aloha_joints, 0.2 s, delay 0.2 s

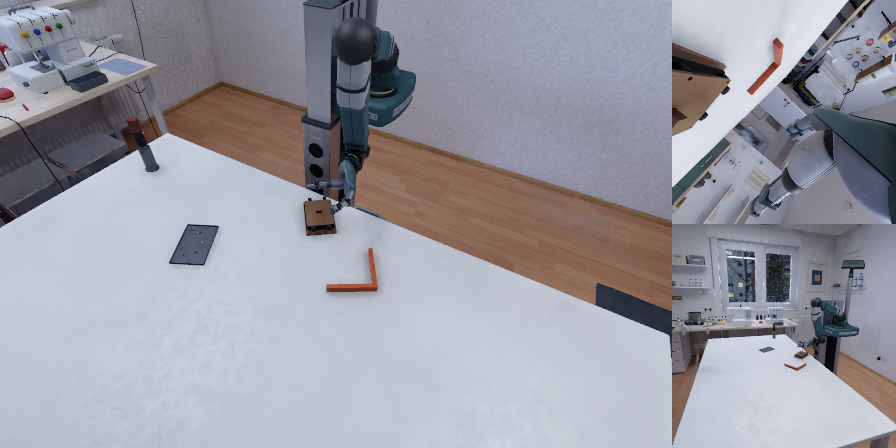R joints 80 60 141 -112 -90, 108 -450 141, -45 -89 0, 89 -45 0, 96, tips 15 -12 123, 21 104 125, 4 106 126. Torso joints 641. Base. Camera 475 -1083 780, -32 63 -71, 88 47 2
[1.391, 1.051, 2.466, -1.948, -1.571, 1.00, 0.015, -0.012, 0.123, 0.021, 0.104, 0.125, 0.004, 0.106, 0.126, 0.641, 0.000, 0.000, 0.000]

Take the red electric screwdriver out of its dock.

[1.391, 1.052, 2.467, -1.951, -1.571, 1.00, 0.015, -0.012, 0.123, 0.021, 0.106, 0.124, 0.004, 0.106, 0.126, 0.641, -0.129, 0.000, -0.005]
